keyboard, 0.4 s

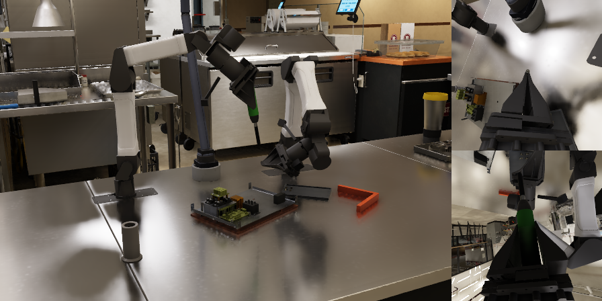R 74 263 1474, 75 66 2, -2 0 100, 30. L 118 466 1541, -80 59 14, 56 63 53, 1. Camera 1307, 0 26 96, 100 2 0

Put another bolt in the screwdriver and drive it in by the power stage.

R> d2 f7 w6 j1 x10 L> a9 r25 s19 i20 q18 j9 x1
